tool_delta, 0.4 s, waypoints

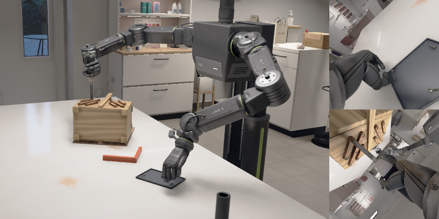R -324 336 1791, -40 19 -90, 91 16 -37, 0, tips 13 39 102, 17 47 104, 5 27 97, -11 39 103, -24 40 91. L 43 597 1307, 0 100 0, 58 0 81, 3, tips 14 -28 90, 15 -51 92, 6 -36 62, -9 -34 56, -18 -33 50. Base. Camera 622, 1 26 97, 100 -4 0

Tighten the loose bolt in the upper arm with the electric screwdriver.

R502500500500500500500t500518492i499486494m500498498l501499499 L500500500500500500501t500499500i500500500m500499500r500500500l500500499 B500500500
